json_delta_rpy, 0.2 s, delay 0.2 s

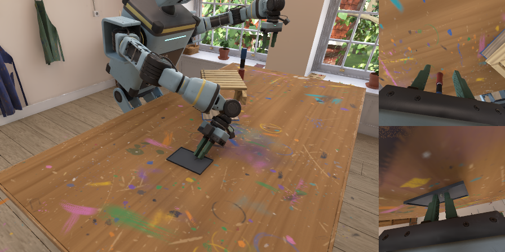R 589 -393 19, -18 -68 -71, 97 -25 0, 14. L 520 400 281, 0 -1 -100, -49 -87 0, 52. Base. Camera 974 -1011 563, -50 71 -50, 81 58 2

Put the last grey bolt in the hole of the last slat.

{"right": {"grip": 0.00}}
